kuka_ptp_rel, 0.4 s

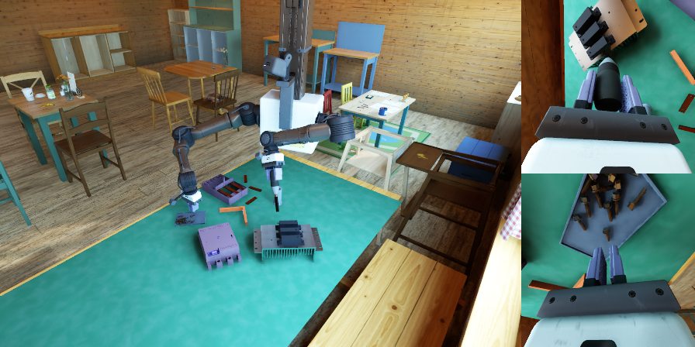R joints 61 57 -79 97 76 -81 -124, 495 -346 55, -6 2 -100, -28 -96 0, 10. L joints 113 15 -109 126 -102 94 -97, 423 52 282, 50 30 -82, -29 -83 -48, 37. Torso joints 306. Base. Camera 1535 409 1024, -80 -30 -53, -36 93 0

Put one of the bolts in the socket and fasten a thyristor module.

R: PTP_REL {A1 -2.08, A2 -1.68, A3 -0.45, A4 -3.88, A5 0.95, A6 1.14, A7 -1.87}
R: GRIP(9.9)
L: PTP_REL {A1 -0.02, A2 -0.05, A3 0.01, A4 -0.03, A5 0.00, A6 -0.01, A7 0.03}
L: GRIP(0.5)
